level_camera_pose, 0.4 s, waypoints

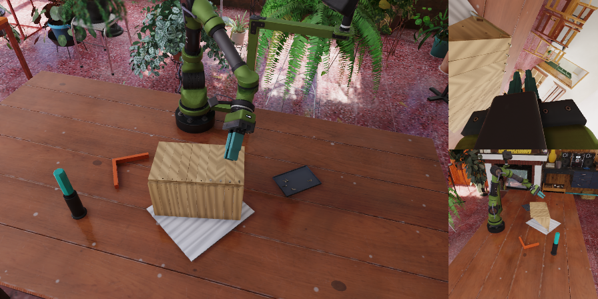R 34 632 628, -21 58 -79, 45 -66 -60, 11. Camera 887, 2 70 72, 100 -2 0
R509658407479558421545434440011

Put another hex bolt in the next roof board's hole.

R522664413482571432485429431011
